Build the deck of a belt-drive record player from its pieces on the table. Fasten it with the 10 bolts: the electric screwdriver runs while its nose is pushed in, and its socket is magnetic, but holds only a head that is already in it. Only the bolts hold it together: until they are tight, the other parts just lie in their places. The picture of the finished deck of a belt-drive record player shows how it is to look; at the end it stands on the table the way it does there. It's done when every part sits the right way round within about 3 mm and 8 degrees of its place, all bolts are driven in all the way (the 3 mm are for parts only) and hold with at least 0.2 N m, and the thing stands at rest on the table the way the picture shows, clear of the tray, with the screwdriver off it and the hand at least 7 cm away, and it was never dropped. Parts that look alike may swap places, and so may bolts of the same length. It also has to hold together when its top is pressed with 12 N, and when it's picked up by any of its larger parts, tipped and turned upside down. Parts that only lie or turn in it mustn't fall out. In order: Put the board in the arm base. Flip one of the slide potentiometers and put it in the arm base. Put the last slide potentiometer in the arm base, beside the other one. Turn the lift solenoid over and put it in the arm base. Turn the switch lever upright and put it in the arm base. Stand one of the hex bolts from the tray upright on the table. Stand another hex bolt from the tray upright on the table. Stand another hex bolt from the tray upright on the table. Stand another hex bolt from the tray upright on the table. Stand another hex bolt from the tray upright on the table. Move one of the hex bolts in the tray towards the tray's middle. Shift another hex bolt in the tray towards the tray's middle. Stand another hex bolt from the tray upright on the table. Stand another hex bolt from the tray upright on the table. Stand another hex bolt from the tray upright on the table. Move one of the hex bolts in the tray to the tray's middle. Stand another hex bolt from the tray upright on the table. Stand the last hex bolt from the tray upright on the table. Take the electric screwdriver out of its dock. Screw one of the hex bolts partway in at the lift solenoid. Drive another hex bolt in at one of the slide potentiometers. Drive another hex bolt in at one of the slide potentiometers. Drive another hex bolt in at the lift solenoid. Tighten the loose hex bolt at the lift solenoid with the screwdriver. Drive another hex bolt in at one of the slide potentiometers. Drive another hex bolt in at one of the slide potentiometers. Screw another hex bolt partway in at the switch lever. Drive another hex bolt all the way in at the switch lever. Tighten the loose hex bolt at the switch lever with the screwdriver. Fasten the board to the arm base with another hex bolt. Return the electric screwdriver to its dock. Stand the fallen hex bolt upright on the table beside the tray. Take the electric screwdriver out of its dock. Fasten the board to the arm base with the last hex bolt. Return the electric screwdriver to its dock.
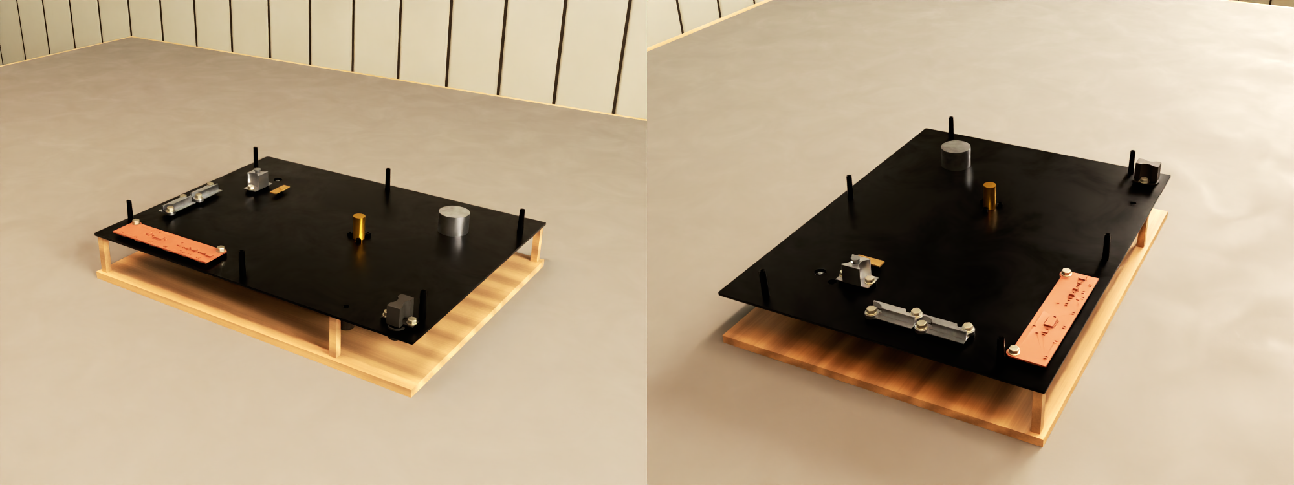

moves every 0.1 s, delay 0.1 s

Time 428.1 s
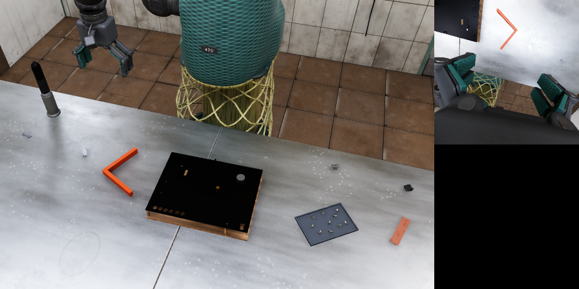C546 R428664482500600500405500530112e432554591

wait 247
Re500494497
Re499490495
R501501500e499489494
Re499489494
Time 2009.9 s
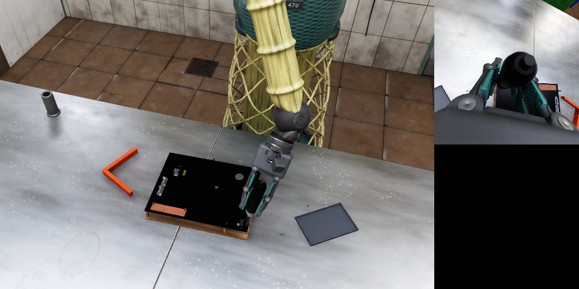C546 R524704398461577449411484543029e513555479

R512500494504499510500
R511500495504499508500
R507497497502500505500
R503494499
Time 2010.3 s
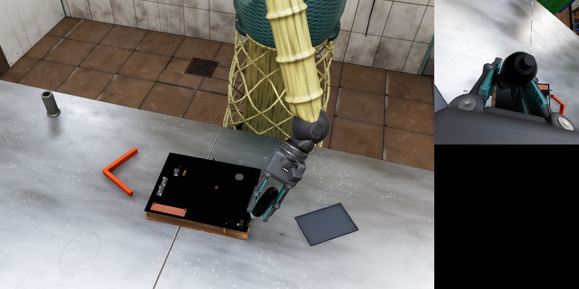C546 R529705396451574454414469541029e522560477

hold
hold
hold
R500499500
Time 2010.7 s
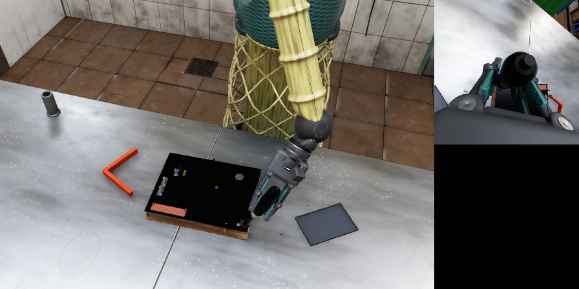C546 R529704396451574454415469542029e524559477

hold
hold
hold
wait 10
R498494502499499498500
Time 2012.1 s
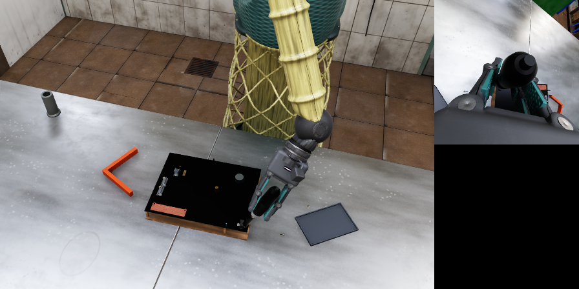C546 R529704396451574454415469542029e524559477

R495486503497499495500
R491479505495500491500
R489478507494500489500
R487485508494500489500e475480513
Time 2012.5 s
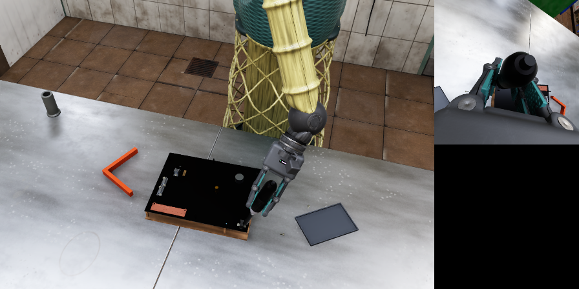C546 R527699397456575450412477542029e519554480

R485496508496500491500
R484503508497500492500
R484505507496500493500
R485504507496500494500
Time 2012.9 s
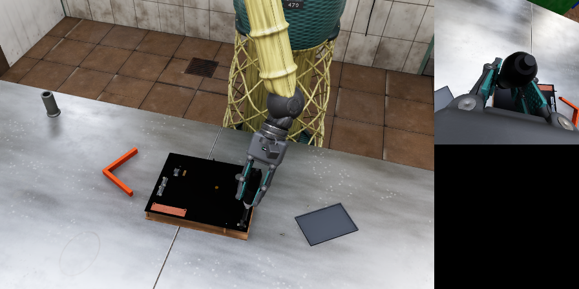C546 R521696400467577445410493543029e507548484

R488503505497500495500
R493502503498500497500
hold
hold
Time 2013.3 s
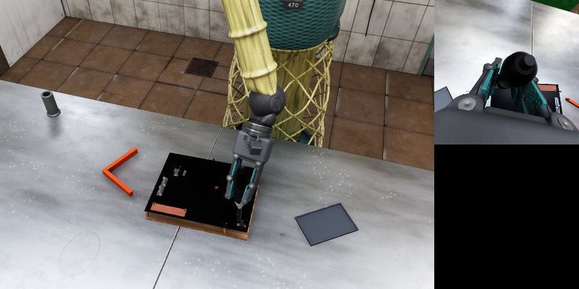C546 R516698402473576441410501543029e496549484

hold
hold
hold
hold
